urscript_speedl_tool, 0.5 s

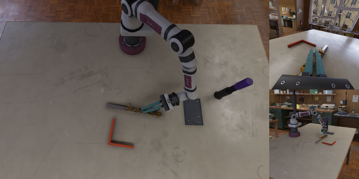R 57 711 115, -93 18 -32, -33 -6 94, 6. Camera 781, 1 95 30, 100 -1 0

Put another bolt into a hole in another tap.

speedl(in_tool([-0.016, -0.001, 0.003, 0.00, 0.00, 0.00]), a=5)
rq_move(255)
